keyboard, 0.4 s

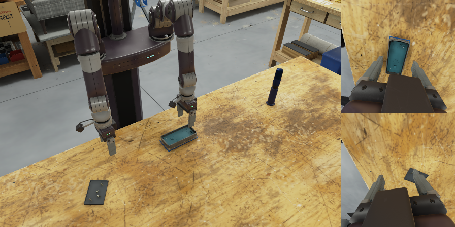R -261 856 808, 0 100 1, 54 1 -84, 80. L 68 888 1007, 0 100 0, 53 0 -85, 80. Base. Camera 1767, 0 65 76, 100 0 0

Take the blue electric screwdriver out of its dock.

R> d2 w1 L> d2 f1 w1 B 6 96 -0.1
